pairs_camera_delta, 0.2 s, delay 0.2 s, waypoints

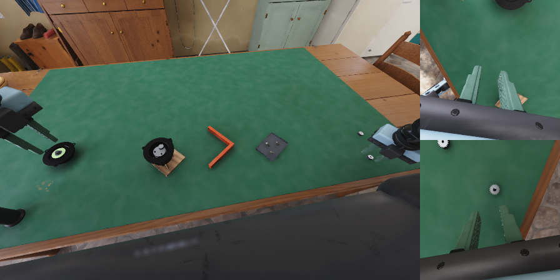R 560 50 513, 20 41 89, 64 63 -44, 31. L -407 9 364, 1 57 82, 34 -77 54, 27. Head -10 55. Camera 498, 0 -57 -82

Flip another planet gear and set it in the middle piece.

R: position x=+32 y=+0 z=+21 rotation rx=+7.3 ry=+7.2 rz=-5.0 | L: position x=+0 y=+0 z=+0 rotation rx=+0.1 ry=+0.3 rz=-0.1 | head pan=+0.1 tilt=+0.0
